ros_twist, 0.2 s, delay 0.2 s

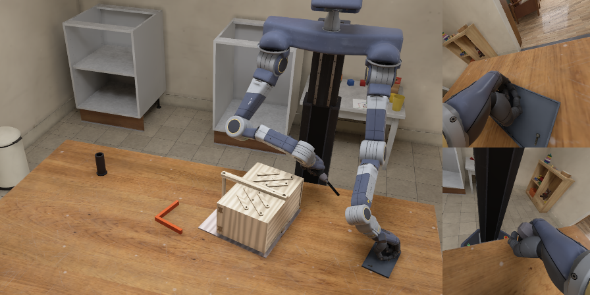R 211 -8 91, -21 -21 -96, -79 62 4, 0, tips 35 64 103, 20 38 67, 5 37 67, -9 33 63, -22 31 61. L 528 335 -2, 13 15 -98, 54 -84 -6, 0, tips 18 -38 106, 19 -50 108, 7 -45 65, -10 -42 58, -22 -41 52. Base. Camera 1864 79 1230, -81 -23 -53, -28 96 2

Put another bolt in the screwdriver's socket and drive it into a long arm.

right_twist: {linear: {x: 0.000, y: 0.000, z: 0.000}, angular: {x: 0.00, y: 0.00, z: 0.00}}
right_gripper: {position: 0.000}
right_thumb: {thumb_x: 0.000, thumb_y: 0.000, thumb_z: 0.000}
right_index: {index_x: 0.000, index_y: 0.000, index_z: 0.000}
right_middle: {middle_x: 0.000, middle_y: 0.000, middle_z: 0.000}
right_ring: {ring_x: 0.000, ring_y: 0.000, ring_z: 0.000}
right_little: {little_x: 0.000, little_y: 0.000, little_z: 0.000}
left_twist: {linear: {x: -0.024, y: -0.019, z: 0.049}, angular: {x: -0.36, y: 0.26, z: -0.34}}
left_gripper: {position: 0.000}
left_thumb: {thumb_x: 0.000, thumb_y: 0.000, thumb_z: 0.000}
left_index: {index_x: 0.000, index_y: 0.000, index_z: 0.000}
left_middle: {middle_x: 0.000, middle_y: 0.000, middle_z: 0.000}
left_ring: {ring_x: 0.000, ring_y: 0.000, ring_z: 0.000}
left_little: {little_x: 0.000, little_y: 0.000, little_z: 0.000}
cmd_vel: {linear: {x: 0.000, y: 0.000}, angular: {z: 0.00}}
